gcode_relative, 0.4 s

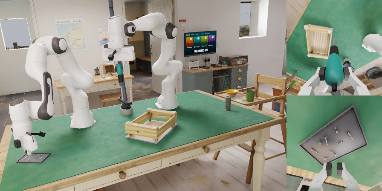R 424 -717 55, 0 0 -100, 90 43 0, 10. L 390 -150 444, 0 0 -100, -71 -71 -1, 35. Camera 1746 -580 650, -89 37 -27, 40 91 -6

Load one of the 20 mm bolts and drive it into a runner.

T1 G91 G1 X-5.1 Y0.1 Z-4.9 A-0.1 B0.2 C31.9 S10.3
T2 G91 G1 X0.0 Y0.0 Z0.0 A0.0 B0.0 C0.0 S24.7
